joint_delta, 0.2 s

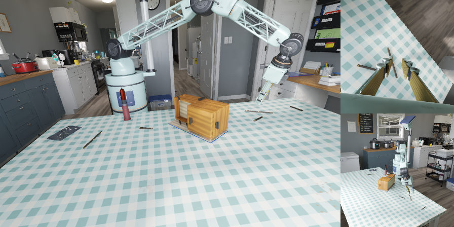R joints -58 68 56 20 72 9, 446 865 86, -41 -3 -91, -59 77 24, 36. Torso joints 155. Base. Camera 1327 231 430, -92 8 -39, 11 99 -6

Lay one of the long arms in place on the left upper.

R465461580400379456499 B500500500
